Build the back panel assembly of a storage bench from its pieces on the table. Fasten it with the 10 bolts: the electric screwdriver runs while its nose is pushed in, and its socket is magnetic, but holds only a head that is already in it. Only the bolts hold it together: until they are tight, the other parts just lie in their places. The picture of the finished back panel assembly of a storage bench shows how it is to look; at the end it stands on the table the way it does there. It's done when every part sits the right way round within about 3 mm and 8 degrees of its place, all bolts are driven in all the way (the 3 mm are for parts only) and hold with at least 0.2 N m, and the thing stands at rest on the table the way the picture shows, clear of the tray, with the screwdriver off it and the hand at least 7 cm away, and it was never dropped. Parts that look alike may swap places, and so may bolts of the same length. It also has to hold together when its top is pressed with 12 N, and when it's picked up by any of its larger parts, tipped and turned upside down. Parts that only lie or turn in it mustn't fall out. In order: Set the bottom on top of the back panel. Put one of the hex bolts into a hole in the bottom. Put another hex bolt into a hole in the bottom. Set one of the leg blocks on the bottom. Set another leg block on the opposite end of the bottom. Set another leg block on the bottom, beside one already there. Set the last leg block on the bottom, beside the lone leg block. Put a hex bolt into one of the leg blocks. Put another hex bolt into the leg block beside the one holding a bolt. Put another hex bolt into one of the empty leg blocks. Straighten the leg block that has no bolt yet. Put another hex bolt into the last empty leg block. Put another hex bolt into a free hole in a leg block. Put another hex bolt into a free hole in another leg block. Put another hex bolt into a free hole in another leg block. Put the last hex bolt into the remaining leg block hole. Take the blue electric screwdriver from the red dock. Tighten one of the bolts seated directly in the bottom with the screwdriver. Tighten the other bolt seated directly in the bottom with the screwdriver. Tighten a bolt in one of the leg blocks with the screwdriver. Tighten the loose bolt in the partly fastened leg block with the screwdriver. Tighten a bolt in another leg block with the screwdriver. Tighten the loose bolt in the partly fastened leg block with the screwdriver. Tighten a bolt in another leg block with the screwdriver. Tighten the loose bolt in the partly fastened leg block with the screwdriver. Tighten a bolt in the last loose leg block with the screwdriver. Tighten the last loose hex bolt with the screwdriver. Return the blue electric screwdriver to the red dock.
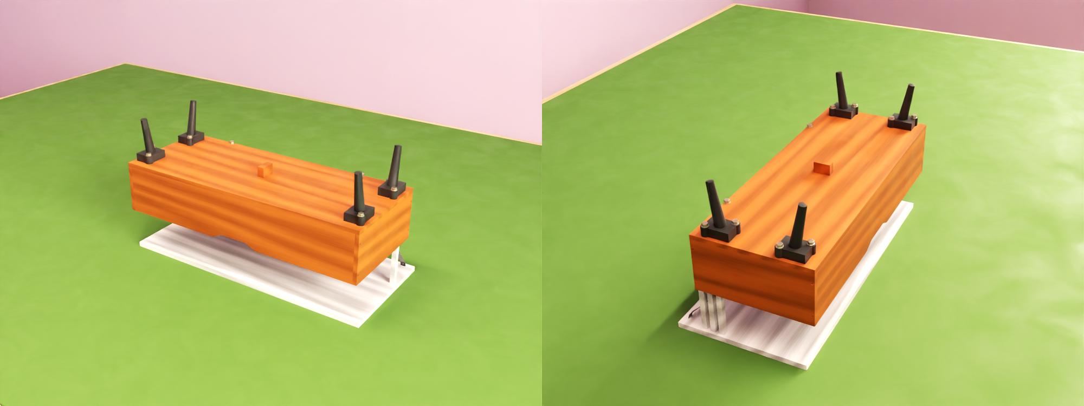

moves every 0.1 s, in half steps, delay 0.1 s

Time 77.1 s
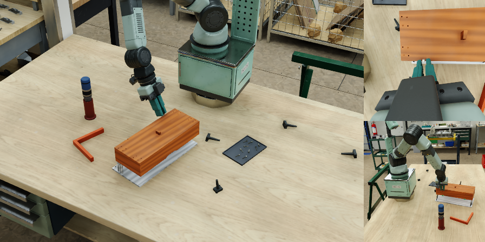C537 R482779631535591479449500414011e458657688

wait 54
R500498500
R495482503502500501500
R492460506502498501517
R505448489506492508500
R530446469509486517500
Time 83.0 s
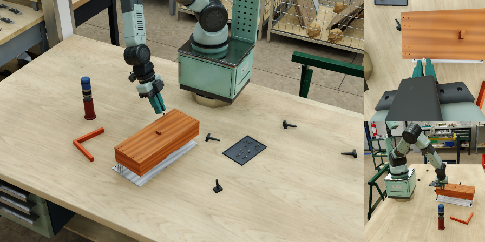C537 R481775631535592480449500414011e460654690

R549458456512482524500
R555474456512480529500
R559486455512478531500
R563494458512478531500
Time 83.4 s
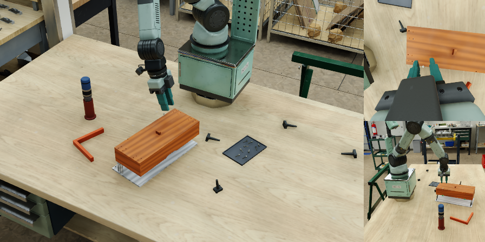C537 R489766623521597491460500408028e478643677

R563500464510478530500
R562502468508478529500
R562504468507478531500
R563506471507478533500
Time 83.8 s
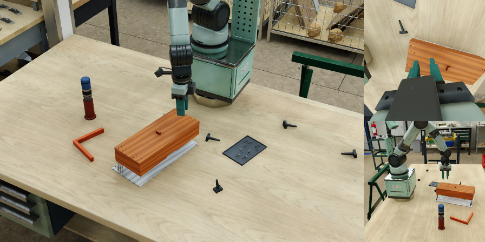C537 R503765615500600500476500403028e498640662

R563510477505478533500
R563512479503478532500
R566516482501478532500
R569520485501478532500
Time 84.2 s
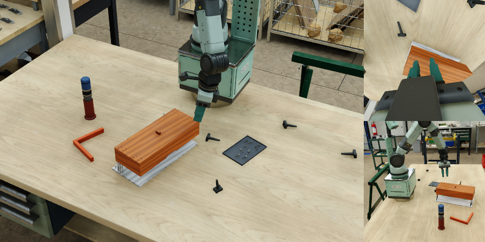C537 R516767610476597502492500400028e519643652

R569522485499478531500
R570524488499478533500
R567528491497478532500
R564536494495478532500
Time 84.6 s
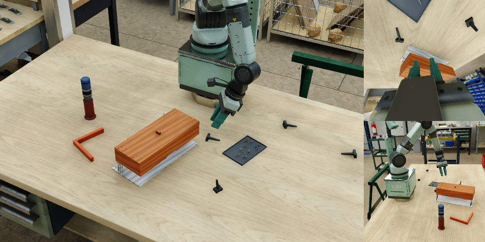C537 R531772606454589497508500400028e539649645

R560542495493478531500
R556546496493478531500
R549552498493478531500
R544556501491478531500
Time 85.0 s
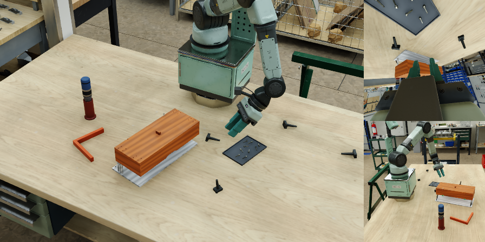C537 R544781605436575484524500403028e560662641

R532558499490480526500
R522558496491480524500
R510548495492484521500
R505534497494488515500
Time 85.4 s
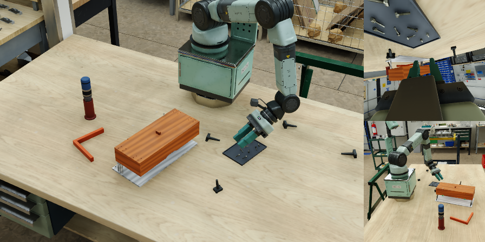C537 R551793605425559469538500408028e578681640

R500520500496494507500
R500508500
hold
hold
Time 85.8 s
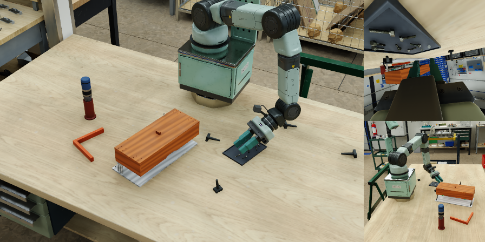C537 R552798604423553464543500410028e583688641

hold
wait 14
R500500500500500500483
R500508500
R500516500
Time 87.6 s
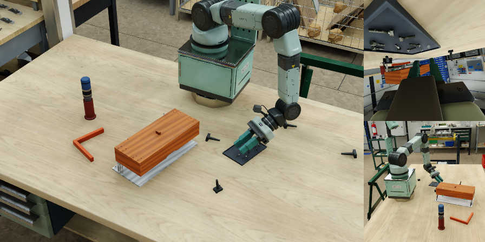C537 R552798604423553464543500410024e583688641

R500520500
R500518500
R499514502
R499512502
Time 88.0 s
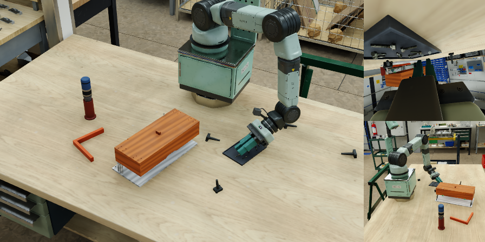C537 R552802604423553464543500410011e584691640

R499510502
R500508500
R500508500
R500508500
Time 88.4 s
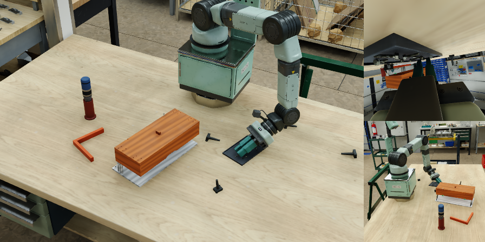C537 R552804605423553464543500410011e584693640

hold
hold
R499502502500500500489
hold
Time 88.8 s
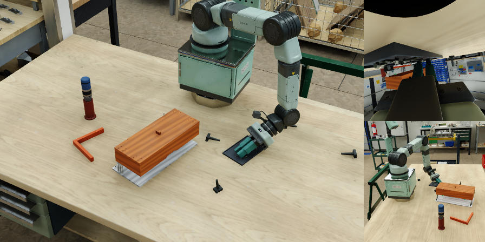C537 R552805605423553464543500410011e585694640

hold
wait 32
R500498500
R498478501501500498500
R496454501501502496500
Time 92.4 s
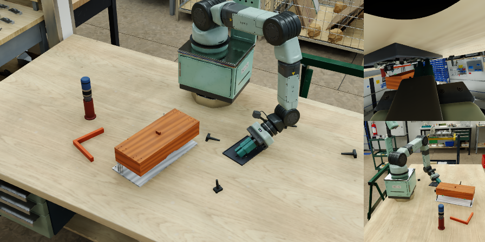C537 R552805605423553463543500410006e585694640

R484436499505506491500
R467426499509510484500
R449426495511512476500
R437434494513514470500
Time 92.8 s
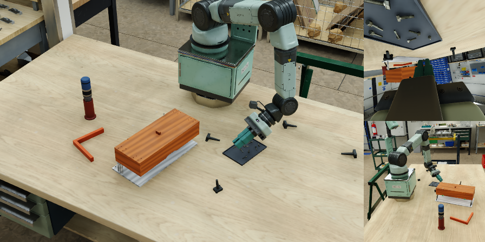C537 R548792605426559468540500408006e577679641

R429444493511514470500
R423448492512516468500
R421456491510516467500
R420462489509514469500
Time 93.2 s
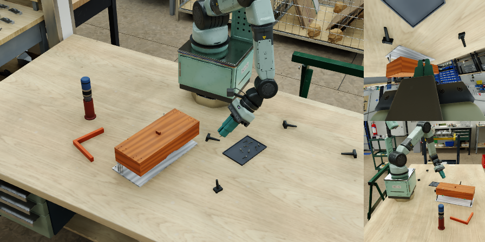C537 R533779603439577481530500405006e555658641

R415464485509514469500
R413466483508516467500
R415470485506516466500
R414474489505514468500
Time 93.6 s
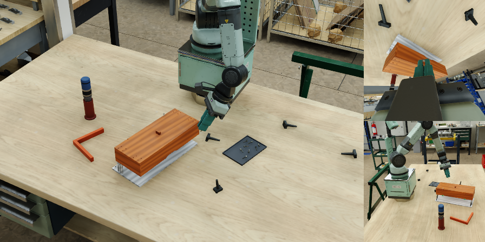C537 R515771600457590492519500402006e530648645

R412478488503514468500
R411482490503514468500
R409488490503514468500
R409494490501514467500
